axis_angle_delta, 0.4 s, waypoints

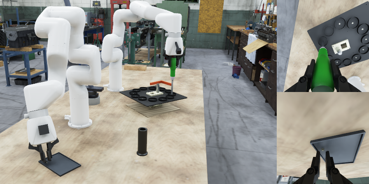R 90 -725 39, 29 -29 -91, 71 70 0, 12. L 506 38 289, 1 0 -100, -93 -37 -1, 34. Camera 630 -1581 596, -19 94 -29, 98 21 2

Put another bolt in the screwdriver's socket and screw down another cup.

right position: 0.5 0.3 -0.4; rotation: -0.77 0.41 0.49 0.1
left position: -0.1 0.1 -0.6; rotation: 0.34 0.94 -0.03 0.4; gripper: 0.0
